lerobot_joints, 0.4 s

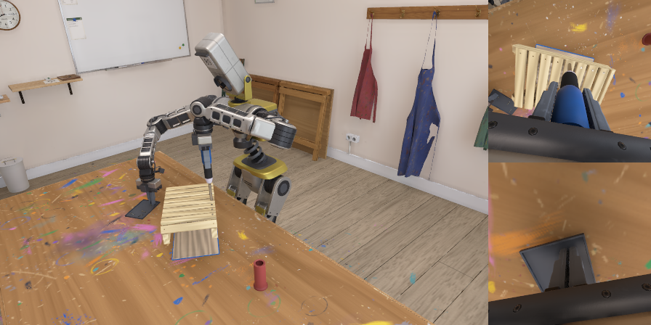R joints 69 40 -91 91 -107 76 25, 456 -188 15, 0 0 -100, -47 88 0, 2. L joints 110 55 -85 111 -71 106 27, 381 231 333, 1 0 -100, 52 85 0, 36. Torso joints 394. Base. Camera 992 1244 868, -55 -72 -42, -77 63 -6
{"right_j1.pos": 69.0, "right_j2.pos": 40.0, "right_j3.pos": -91.4, "right_j4.pos": 90.8, "right_j5.pos": -107.0, "right_j6.pos": 75.6, "right_j7.pos": 25.3, "right_grip.pos": 2, "left_j1.pos": 110.4, "left_j2.pos": 55.3, "left_j3.pos": -84.6, "left_j4.pos": 111.1, "left_j5.pos": -70.8, "left_j6.pos": 106.0, "left_j7.pos": 27.5, "left_grip.pos": 33, "t1.pos": 394.2, "forward.pos": 0.0, "left.pos": 0.0, "turn_left.pos": 0.0}

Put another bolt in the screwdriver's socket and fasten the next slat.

{"right_j1.pos": 68.9, "right_j2.pos": 39.8, "right_j3.pos": -91.5, "right_j4.pos": 90.5, "right_j5.pos": -106.9, "right_j6.pos": 75.6, "right_j7.pos": 25.2, "right_grip.pos": 4, "left_j1.pos": 109.9, "left_j2.pos": 55.4, "left_j3.pos": -84.9, "left_j4.pos": 111.0, "left_j5.pos": -70.9, "left_j6.pos": 105.8, "left_j7.pos": 27.2, "left_grip.pos": 24, "t1.pos": 393.8, "forward.pos": -0.1, "left.pos": 0.0, "turn_left.pos": 0.0}
